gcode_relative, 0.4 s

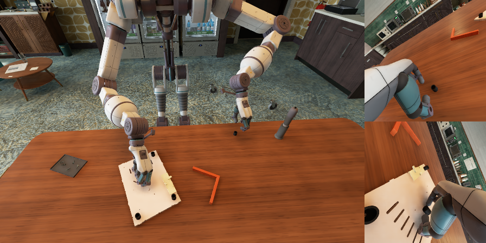R 730 -159 774, 25 -40 -88, 85 53 0, 15, tips 24 33 132, 26 84 134, 9 54 88. L 450 394 813, 0 0 -100, -96 -27 0, 23, tips 24 -28 133, 25 -89 135, 9 -54 93. Base. Camera 1112 38 1487, -73 3 -68, 5 100 -2

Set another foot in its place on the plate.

T1 G91 G1 X-2.8 Y2.4 Z-1.2 A13.0 B8.1 C0.9 S18.1
T1 M100 (thumb) 0.1 -3.2 1.1
T1 M100 (index) 0.2 2.0 1.1
T1 M100 (middle) 0.0 0.2 4.9
T2 G91 G1 X0.0 Y0.0 Z0.0 A0.0 B0.0 C0.0 S23.6
